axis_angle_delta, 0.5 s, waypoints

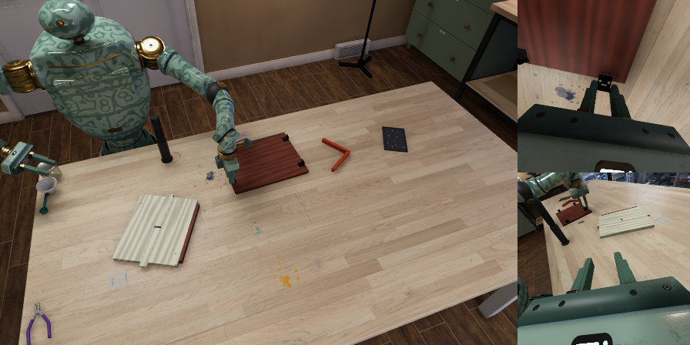R 455 -201 165, 39 84 -38, 91 -42 0, 38. L 614 400 55, 0 0 -100, 100 2 0, 23. Base. Camera 1460 238 1030, -64 21 -74, 32 95 -1

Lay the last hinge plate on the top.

right position: 0.0 0.0 0.0; rotation: 0.00 0.06 -1.00 0.1
left position: 0.0 0.1 -0.4; rotation: 0.21 0.98 0.06 1.5; gripper: 0.0
